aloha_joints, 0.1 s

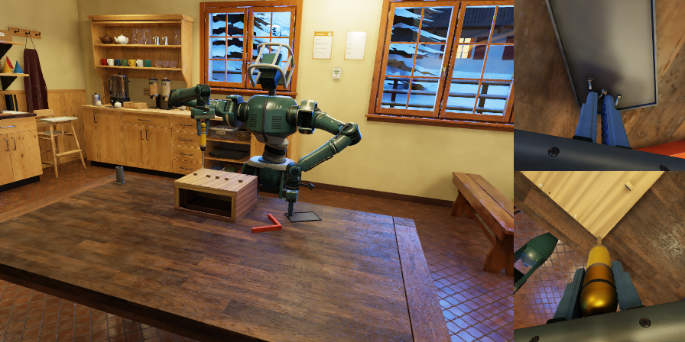R joints 121 71 -99 131 -69 100 7, 314 -270 1095, 0 0 -100, 80 -60 0, 31. L joints 83 47 -121 106 -107 58 164, 392 226 777, 0 0 -100, 99 15 0, 7. Torso joints 414. Base. Camera 1799 502 1369, -92 -29 -27, -32 95 5
[1.448, 0.821, -2.106, 1.853, -1.864, 1.008, 2.860, 0.06, 2.114, 1.248, -1.719, 2.282, -1.198, 1.737, 0.120, 0.28, 0.414, 0.000, 0.000, 0.000]

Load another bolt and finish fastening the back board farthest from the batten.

[1.440, 0.817, -2.107, 1.844, -1.869, 1.002, 2.859, 0.08, 2.107, 1.250, -1.722, 2.286, -1.206, 1.730, 0.120, 0.00, 0.414, 0.000, 0.000, 0.000]
